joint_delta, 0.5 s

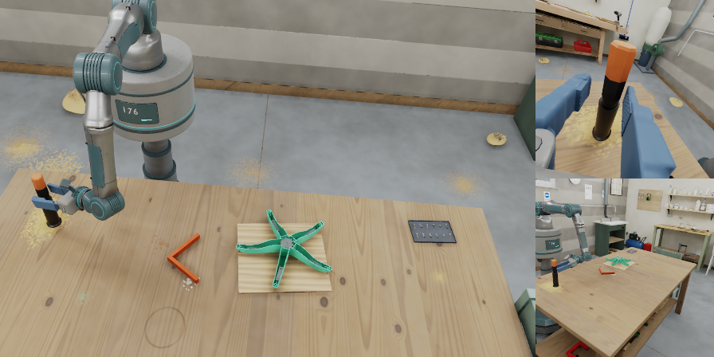R joints -2 80 83 119 -83 165, 489 -198 150, -39 -88 -26, -91 41 0, 52. Torso joints 368. Base. Camera 1512 493 1283, -71 -1 -70, -7 100 6

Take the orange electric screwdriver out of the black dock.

R518496513483509505476
